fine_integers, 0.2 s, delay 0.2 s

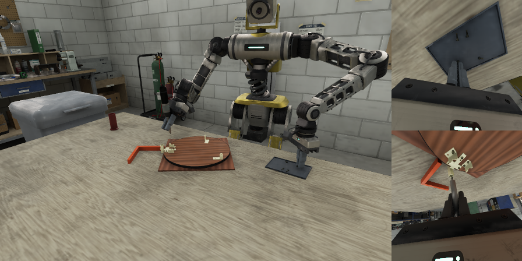R 527 -261 123, 66 -13 -74, 19 98 0, 10. L 419 280 20, 1 0 -100, -77 -64 0, 2. Base. Camera 1280 328 481, -80 -47 -37, -49 87 -4
52682,-26102,12254,2248,23896,-913,1039,41910,28030,2017,28447,-13305,121,161,0,0,0

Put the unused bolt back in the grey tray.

52650,-26094,12336,2239,23871,-928,651,41885,28003,1584,28441,-13314,139,1661,2,-7,-2
